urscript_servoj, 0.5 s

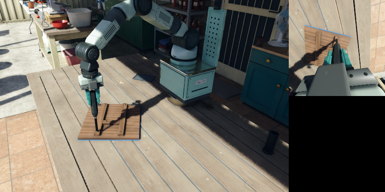R joints -3 52 14 73 -12 56 -66, 587 82 202, 0 0 -100, 100 -10 0, 29. Camera 830 963 729, -43 -75 -49, -87 50 0
servoj([-0.0530, 0.9106, 0.2375, 1.2796, -0.2181, 0.9753, -1.1443])
rq_move(176)

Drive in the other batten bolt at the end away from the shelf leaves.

servoj([-0.0527, 0.9130, 0.2378, 1.2874, -0.2182, 0.9639, -1.1435])
rq_move(255)
